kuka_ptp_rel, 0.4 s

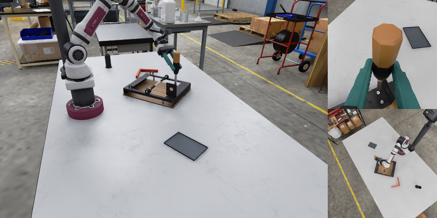R joints -19 36 101 -86 81 -71, 447 -62 199, 22 -80 -56, -96 -26 0, 30. Camera 53 -998 575, 29 81 -52, 94 -33 1

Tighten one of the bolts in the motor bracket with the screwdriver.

PTP_REL {A1 0.00, A2 2.62, A3 0.28, A4 -0.49, A5 -1.60, A6 3.39}
GRIP(0.0)
